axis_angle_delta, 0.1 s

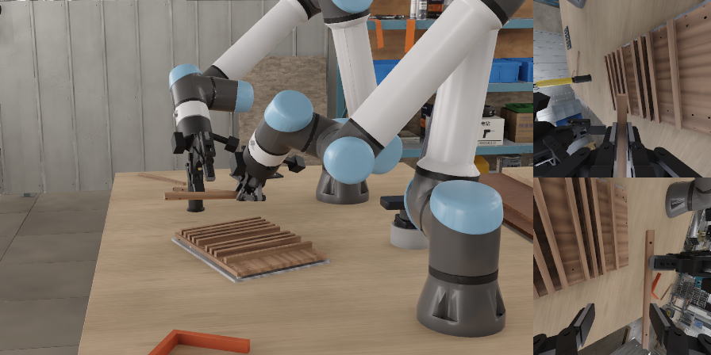R 475 24 167, -10 68 -73, -23 70 68, 71. L 400 94 167, 22 -70 -68, -10 67 -73, 11. Camera 569 1569 539, -14 -96 -23, -99 15 0

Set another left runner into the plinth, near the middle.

right position: 0.0 0.1 0.1; gripper: 3.1
left position: 0.0 0.0 0.0; gripper: 0.0
